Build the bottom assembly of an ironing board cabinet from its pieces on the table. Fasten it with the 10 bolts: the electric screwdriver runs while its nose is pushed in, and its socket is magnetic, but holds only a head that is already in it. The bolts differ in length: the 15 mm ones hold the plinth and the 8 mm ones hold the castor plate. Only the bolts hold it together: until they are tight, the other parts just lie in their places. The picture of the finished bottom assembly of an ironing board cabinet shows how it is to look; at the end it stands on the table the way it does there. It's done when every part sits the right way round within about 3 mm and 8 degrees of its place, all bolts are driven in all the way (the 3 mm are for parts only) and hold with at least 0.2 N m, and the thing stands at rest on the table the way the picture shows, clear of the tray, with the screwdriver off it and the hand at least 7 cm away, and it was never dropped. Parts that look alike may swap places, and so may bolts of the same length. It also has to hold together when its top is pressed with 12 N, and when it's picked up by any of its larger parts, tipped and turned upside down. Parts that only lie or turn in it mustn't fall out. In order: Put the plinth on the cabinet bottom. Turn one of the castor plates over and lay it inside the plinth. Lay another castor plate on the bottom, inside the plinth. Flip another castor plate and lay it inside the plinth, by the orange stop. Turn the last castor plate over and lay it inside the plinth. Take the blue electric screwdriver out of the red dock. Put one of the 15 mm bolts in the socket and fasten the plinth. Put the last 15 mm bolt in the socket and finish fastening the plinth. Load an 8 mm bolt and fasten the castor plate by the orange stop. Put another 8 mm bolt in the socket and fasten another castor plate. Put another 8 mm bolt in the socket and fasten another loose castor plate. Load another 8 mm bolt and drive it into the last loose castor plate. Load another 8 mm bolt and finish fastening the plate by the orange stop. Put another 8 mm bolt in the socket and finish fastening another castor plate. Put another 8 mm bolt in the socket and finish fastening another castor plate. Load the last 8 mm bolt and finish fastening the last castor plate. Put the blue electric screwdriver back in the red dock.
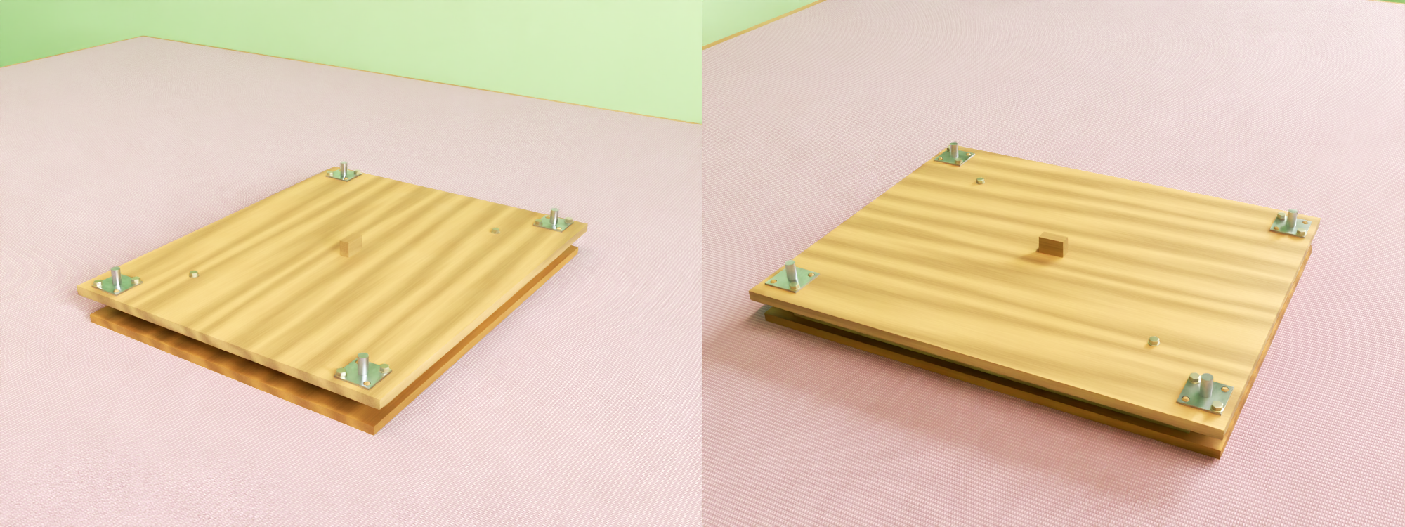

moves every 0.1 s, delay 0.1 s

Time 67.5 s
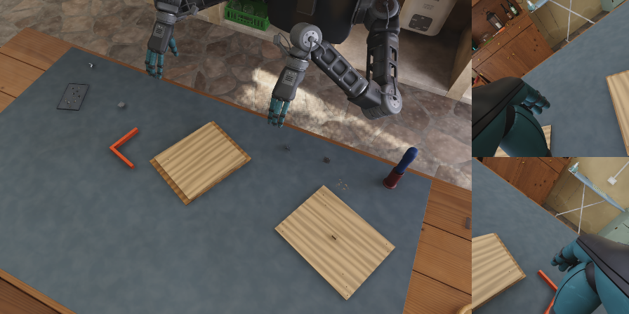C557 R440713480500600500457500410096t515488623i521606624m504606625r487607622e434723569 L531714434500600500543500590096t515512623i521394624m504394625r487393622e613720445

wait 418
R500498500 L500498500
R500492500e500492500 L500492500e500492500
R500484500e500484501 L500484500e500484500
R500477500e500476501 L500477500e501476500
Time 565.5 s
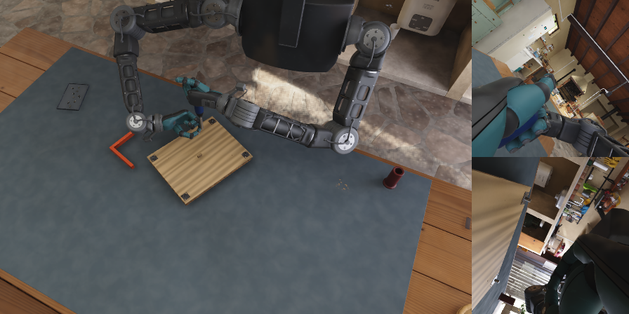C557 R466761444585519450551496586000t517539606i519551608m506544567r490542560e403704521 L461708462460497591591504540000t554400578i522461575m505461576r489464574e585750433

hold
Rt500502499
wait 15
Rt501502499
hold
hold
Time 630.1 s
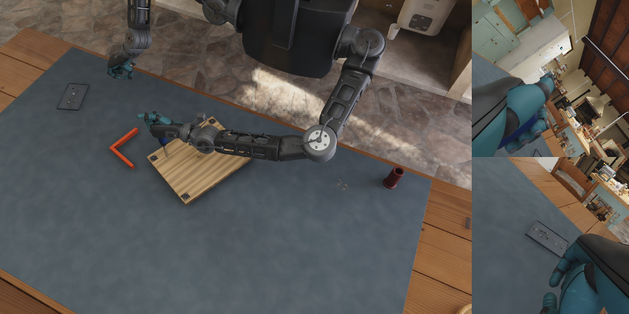C557 R384762512500600500401500511003t517534606i518560608m506544574r490540566e430642561 L426732447444495583582505556000t554400578i522462573m505462575r489465573e560723406

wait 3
L500500500
hold
L500501500
hold
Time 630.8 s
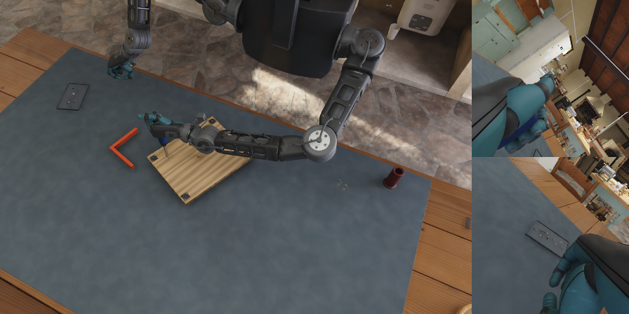C557 R384762512500600500401500511003t517534606i518560608m506544574r490540566e430642561 L426732447444496583582505556000t554400578i522462573m505462575r489465573e560723406

hold
L500500500
hold
L500501500
hold
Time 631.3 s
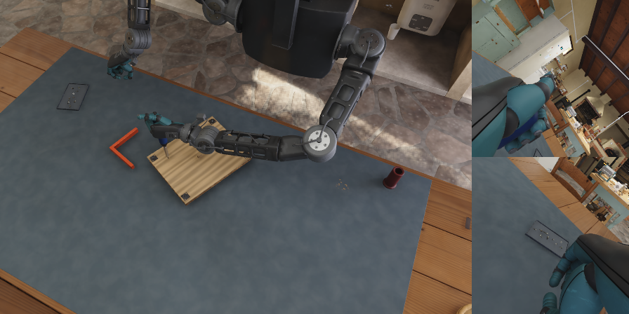C557 R384762512500600500401500511003t517534606i518560608m506544574r490540566e430642561 L426732447444496583582505556000t554400578i522462573m505462575r489465573e560723406

hold
L499500500
hold
L500501500
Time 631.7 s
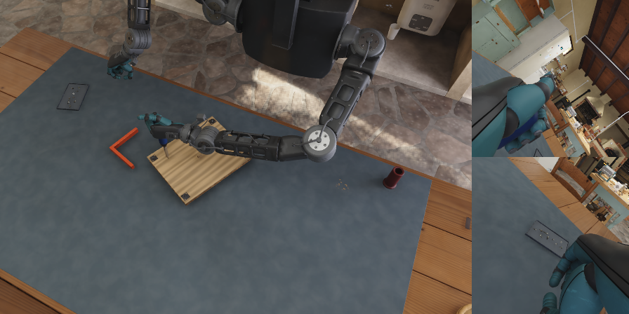C557 R384762512500600500401500511003t517534606i518560608m506544574r490540566e430642561 L426733447444496583582505556000t554400578i522462573m505462575r489465573e560723406

hold
hold
L500500500
hold
L499501500
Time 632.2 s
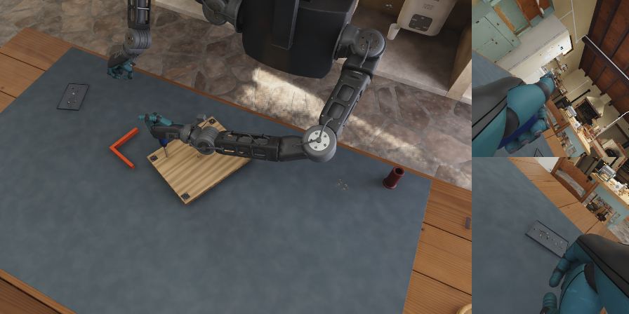C557 R384762512500600500401500511003t517534606i518560608m506544574r490540566e430642561 L426733447444496583582505556000t554400578i522462573m505462575r489465573e560723406

hold
L500500500
L500500500
hold
L500501500
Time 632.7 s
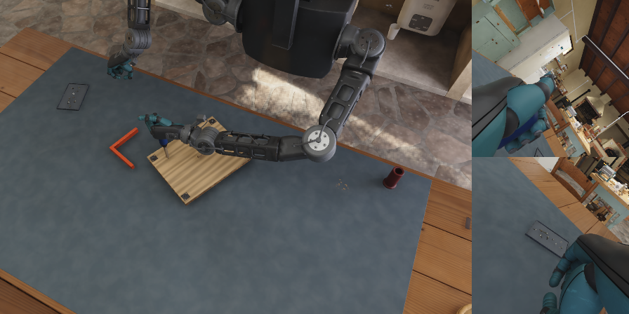C557 R384762512500600500401500511003t517534606i518560608m506544574r490540566e430642561 L426734447444496583582505556000t554400578i522462573m505462575r489465573e560724406

hold
hold
L499500499
hold
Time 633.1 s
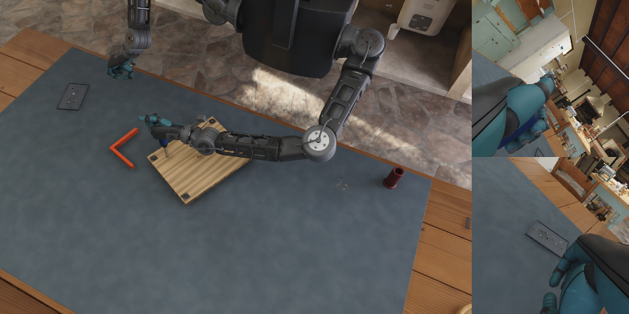C557 R384762512500600500401500511003t517534606i518560608m506544574r490540566e430642561 L426734447444496583582505556000t554400578i522462573m505462575r489465573e560724407

L500500500
L500500500r500499496
L500501500
hold
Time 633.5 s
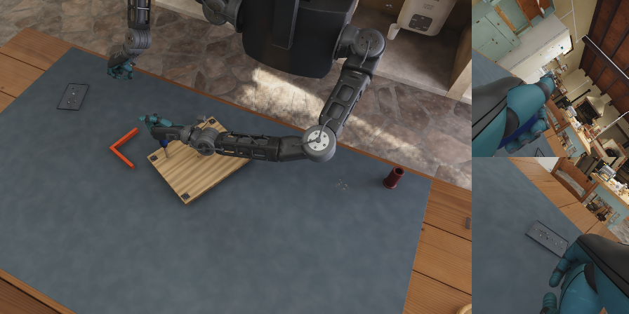C557 R384762512500600500401500511003t517534606i518560608m506544574r490540566e430642561 L426735447444496583582505556000t554400578i522462573m505462575r489465572e560724407

hold
L500501500
hold
hold
L500500499
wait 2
L500500500i500499495
hold
Le501506502
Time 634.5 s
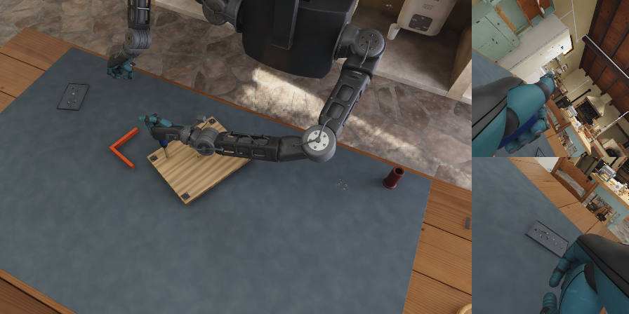C557 R384762512500600500401500511003t517534606i518560608m506544574r490540566e430642561 L426735447444496583582505556000t554400578i522462573m505462575r489465572e560724407

hold
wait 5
L500501500
L500503500
L500504500
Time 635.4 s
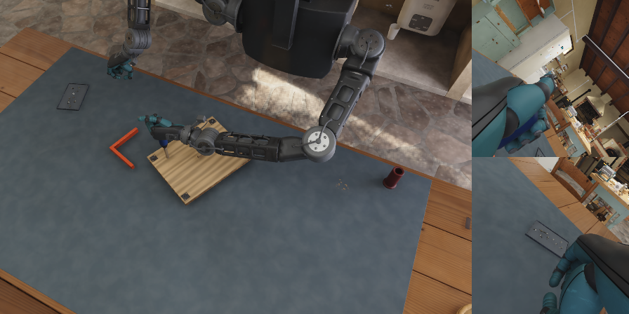C557 R384762512500600500401500511003t517534606i518560608m506544574r490540566e430642561 L426735447444496583582505556000t554400578i522462573m505462575r489465572e560725407

L500505500
hold
L501505499
hold
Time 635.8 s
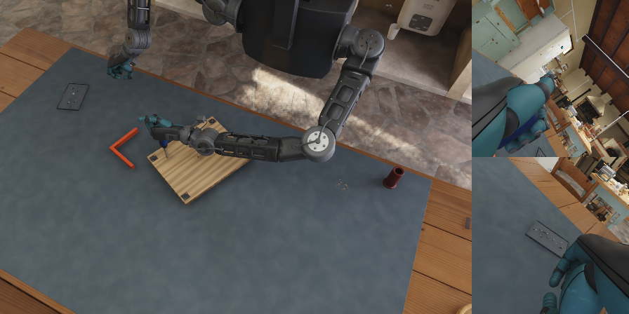C557 R384762512500600500401500511003t517534606i518560608m506544574r490540566e430642561 L426735447444496583583506556000t554400578i522462573m505462575r489465572e560725407

L501505499
Lt503501500
L501505500t505502501
L501505499t506502501
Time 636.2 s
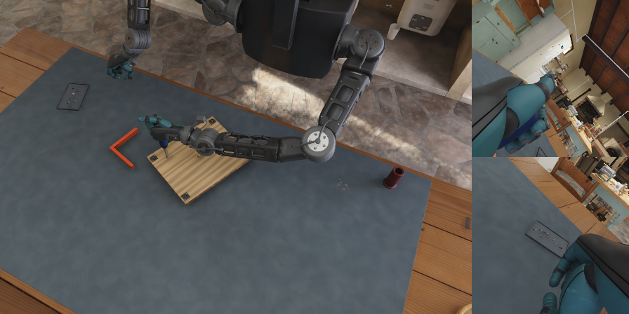C557 R384762512500600500401500511003t517534606i518560608m506544574r490540566e430642561 L426736447444497583583506556000t555400578i522462573m505462575r489465572e560725407

L501505499
L501506499
hold
hold
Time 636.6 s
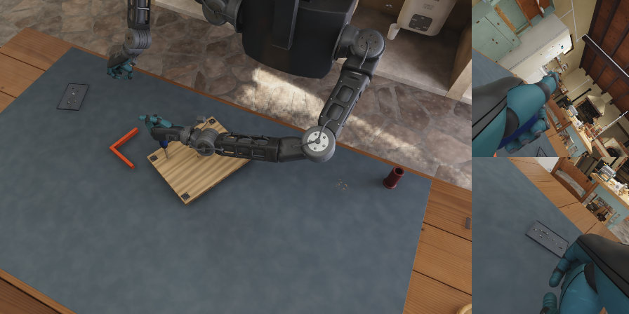C557 R384762512500600500401500511003t517534606i518560608m506544574r490540566e430642561 L426736447444497583583506556000t561403579i522462573m505462575r489465573e560725407

hold
L501505499
L501506499
hold
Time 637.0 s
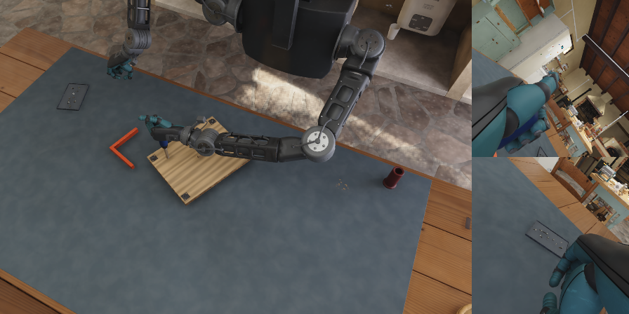C557 R384762512500600500401500511003t517534606i518560608m506544574r490540566e430642561 L426736447444497583583506556000t561403579i522462573m505462575r489465573e560725407

hold
hold
hold
hold
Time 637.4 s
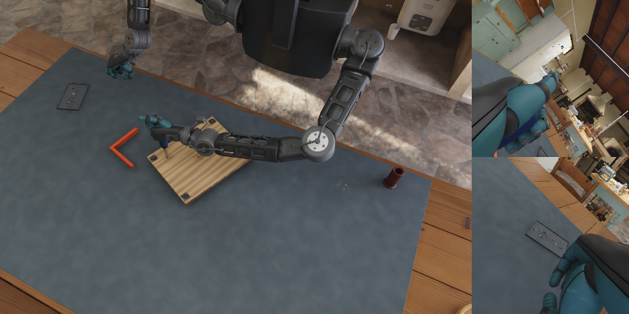C557 R384762512500600500401500511003t517534606i518560608m506544574r490540566e430642561 L426737448444497583583506556000t561403579i522462573m505462575r489465573e560725407

L501506499
hold
hold
hold
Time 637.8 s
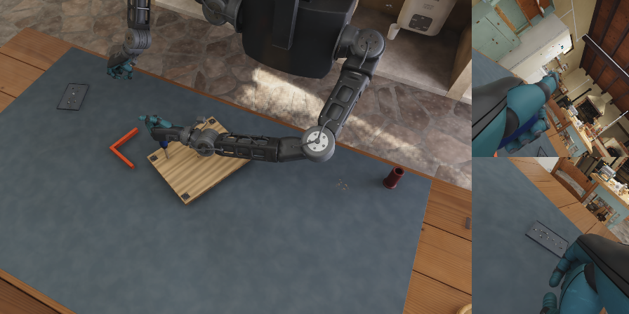C557 R384762512500600500401500511003t517534606i518560608m506544574r490540566e430642561 L426737447444497583583506556000t561403579i522462573m505462575r489465573e560726407

hold
L501506499
hold
hold
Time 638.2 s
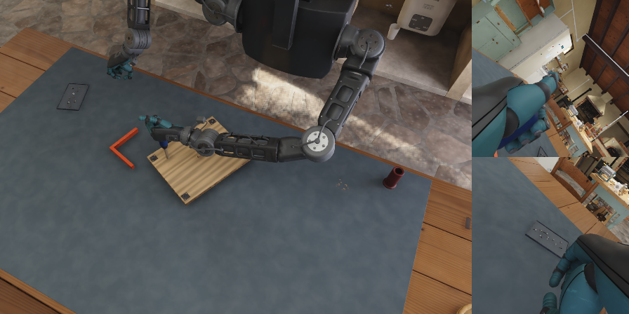C557 R384762512500600500401500511003t517534606i518560608m506544574r490540566e430642561 L426737447444497583583506556000t561403579i522462573m505462575r489465573e560726408

hold
L502506499
hold
hold
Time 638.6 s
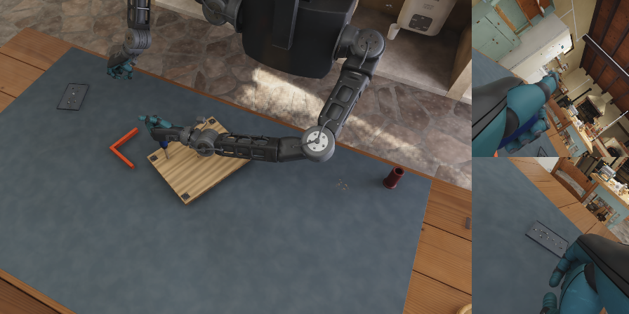C557 R384762512500600500401500511003t517534606i518560608m506544574r490540566e430642561 L426737448444497583583506556000t561403579i522462573m505462575r489465573e560726408

hold
L501506499
hold
hold
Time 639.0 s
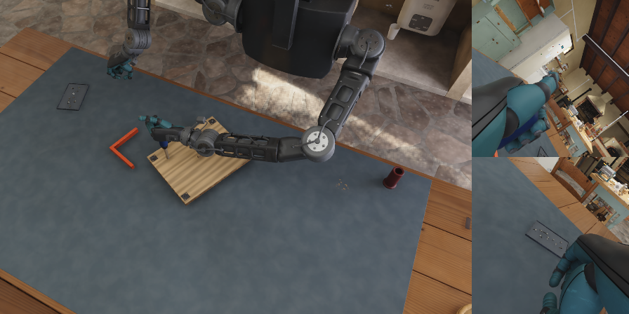C557 R384762512500600500401500511003t517534606i518560608m506544574r490540566e430642561 L426737447444497583583506556000t561403579i522462573m505462575r489465573e560726408

hold
hold
L501506499
hold
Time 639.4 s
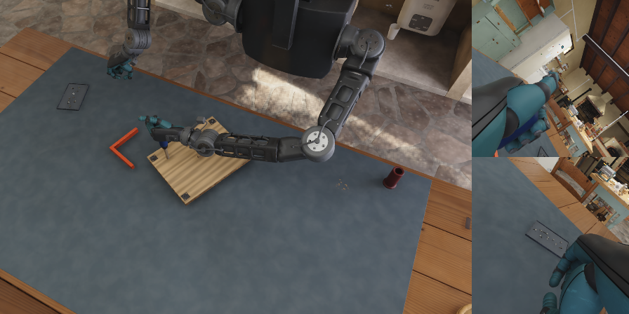C557 R384762512500600500401500511003t517534606i518560608m506544574r490540566e430642561 L426737447444497583583506556000t561403579i522462573m505462575r489465573e560726408

hold
hold
L502506499
hold
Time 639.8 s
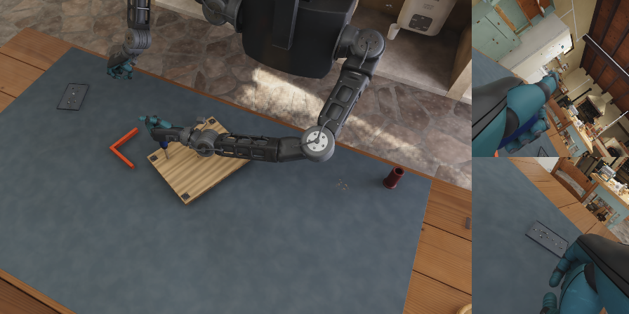C557 R384762512500600500401500511003t517534606i518560608m506544574r490540566e430642561 L426737447444497583583506556000t561403579i522462573m505462575r489465573e559726408

hold
hold
hold
hold
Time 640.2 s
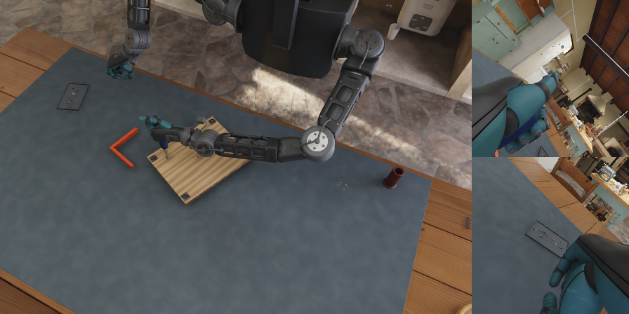C557 R384762512500600500401500511003t517534606i518560608m506544574r490540566e430642561 L426737447444497583583506556000t561403579i522462573m505462575r489465573e560726408

L501506499
hold
hold
L502506500
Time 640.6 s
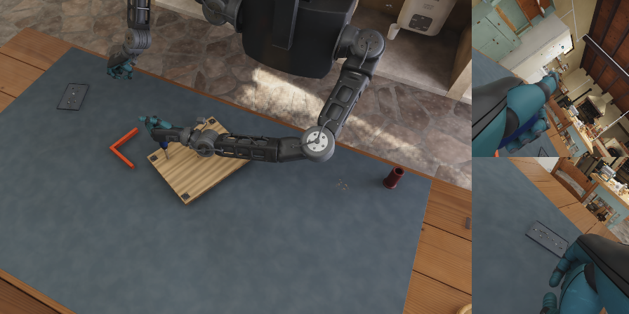C557 R384762512500600500401500511003t517534606i518560608m506544574r490540566e430642561 L426737447444497582582506557000t561403579i522462574m505462575r489464573e560726408

hold
hold
hold
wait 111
R496503500 L501504499
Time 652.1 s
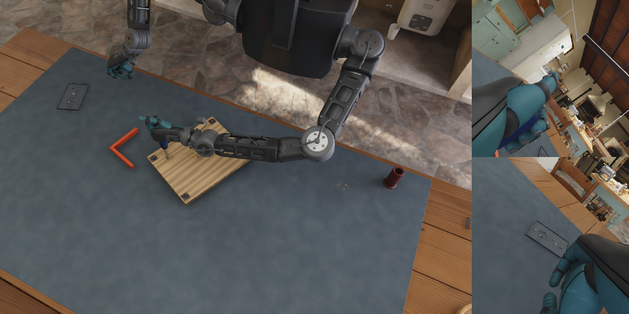C557 R384762512500600500401500511003t517534606i518560608m506544574r490540566e430642561 L426737447444497583583506556000t561403579i522462573m505462575r489465573e560726408

R487507500501501499500 L501501499
R475513500501501498500 L501498499
R464517499501501498500 L501495499
R456520500501501498500 L502489500
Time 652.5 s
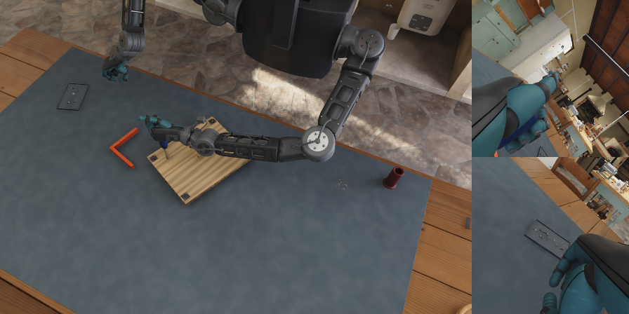C557 R377766512502600501401502512003t517534606i518560608m506544574r490540566e427645560 L426736447444497583583505556000t561403579i522462573m505462575r489465573e560725407

R452521500501500499500 L502481500
R450520501501498499500 L509474502
R450520502501497500500 L521473504501500500500
R451519503501497500500 L533474506
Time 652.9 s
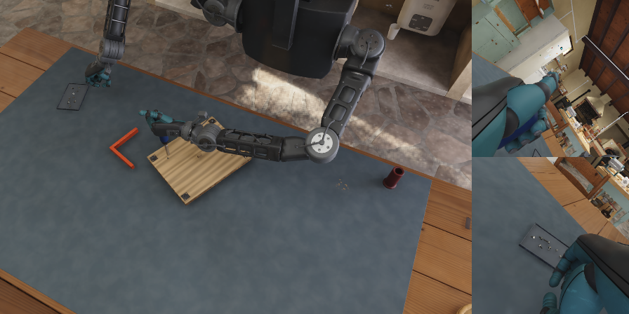C557 R357774512505600502401504511003t517534606i518560608m506544574r490540566e418655557 L428729448444496583582505556000t561403579i522463573m505462575r489465573e562725406

R453519504500496501500 L538473507501499500500
R451517504499494502500 L539471507501499500500
R450517505499493503500 L539471507
R454516505499493504500 L536474505500499500500
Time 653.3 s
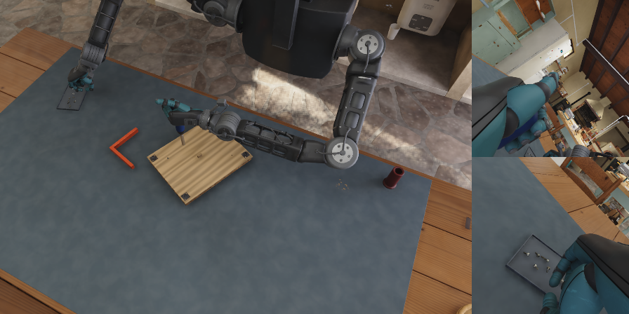C557 R337782514504600502400504504003t517534606i518560608m506544574r490540566e412669555 L444717450442494581581503558000t561403579i522463573m505462575r489465572e577733404

R460516504498493505500 L531478504e525509502
R468513503498495505500 L524483503499499500500
R477508502499496504500 L516488502
R486503500 L508494501
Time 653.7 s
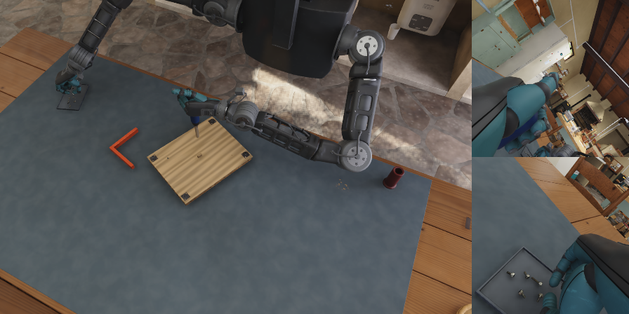C557 R322788516499600500400499496003t517534606i518560608m506544574r490540566e409684555 L456709452441494580580504560000t561403579i522463573m505462575r489465572e588738406

L503497500
R498500500 L500499500
L500500500500500500500
hold
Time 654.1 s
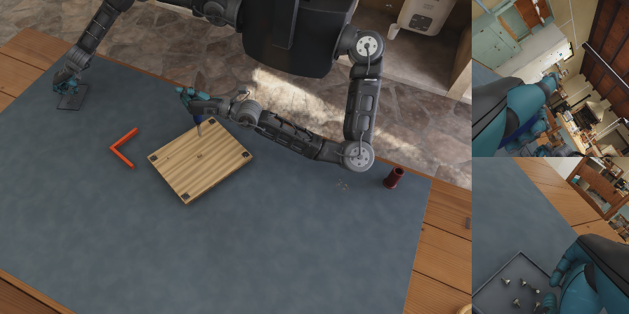C557 R319789516497600500400497494003t517534606i518560608m506544574r490540566e409688555 L458708452441494580580504559000t561403579i522463573m505462575r489465572e589738406

hold
hold
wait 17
R499502496
R499506492499501501500
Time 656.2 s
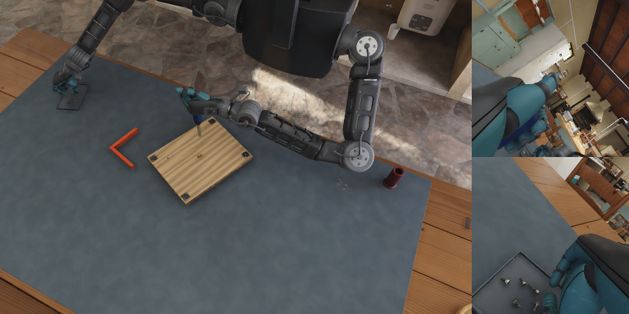C557 R319789516497600500400497494003t517534606i518560608m506544574r490540566e409688555 L458708452441494580580504560000t561403579i522463573m505462575r489465572e589738406

R499508490499502501500
R499509492 L500499500
R499507495
R499506497
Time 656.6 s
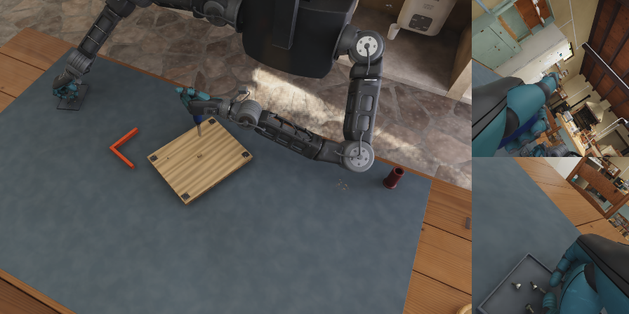C557 R319792513497600499400496496003t517534606i518560608m506544574r490540566e409693554 L458708452441494580580504560000t561403579i522463573m505462575r489465572e589738406

R499504498
hold
R500500500
hold
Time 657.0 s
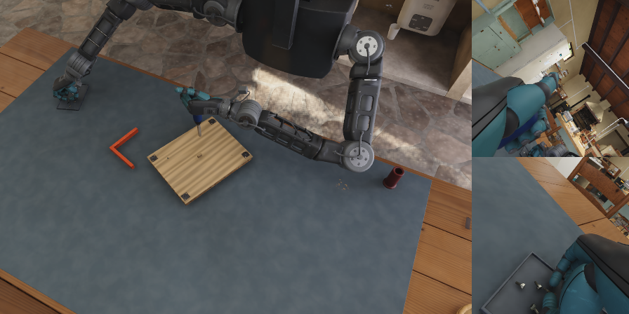C557 R319793512496600499400496496003t517534606i518560608m506544574r490540566e409696554 L458708452441494580580504560000t561403579i522463573m505462575r489465572e589738406

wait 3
R500501500
hold
R500502500
hold
